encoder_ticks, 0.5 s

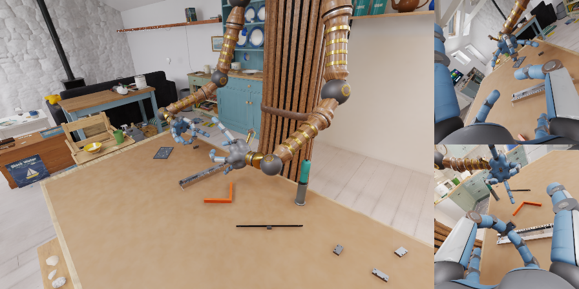R joints 39 13 -19 61 71 -106 49, 552 -197 209, -2 96 -28, 31 -26 -91, 12, tips 0 -15 163, 115 0 177, 0 17 163, -116 0 177. L joints 57 23 -80 61 115 -76 -17, 584 29 244, 1 -100 -8, -100 -2 9, 52, tips 0 36 168, 145 0 159, 0 -36 166, -143 0 160. Torso joints 653. Base. Camera 1161 658 737, -59 -65 -49, -71 70 -7
2497,2199,1827,2748,2859,837,2610,12,0,-15,163,115,0,177,0,17,163,-116,0,177,2695,2312,1139,2744,3358,1179,1851,52,0,36,168,145,0,159,0,-36,166,-143,0,160,653,0,0,2048

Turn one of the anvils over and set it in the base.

2358,2240,1848,2610,3062,891,2772,0,0,-5,156,115,0,177,0,2,153,-116,0,177,2531,2302,1221,2663,3441,1203,1727,11,0,18,153,136,0,165,0,-10,150,-136,0,166,653,0,0,2048
